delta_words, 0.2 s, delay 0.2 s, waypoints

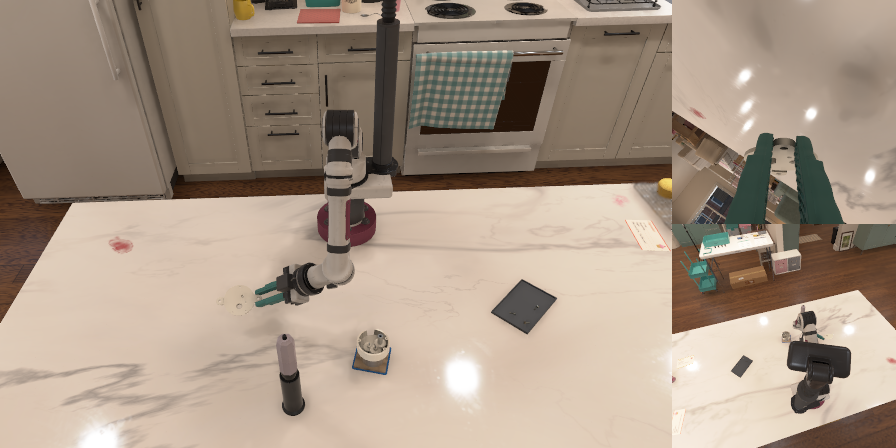R -191 883 794, -75 62 25, 8 45 -89, 17. Camera 964, -1 64 77, 100 2 0

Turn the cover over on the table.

R right 10 up 5 away 6 tipaway 20 ccw 14 tipright 1 close 5
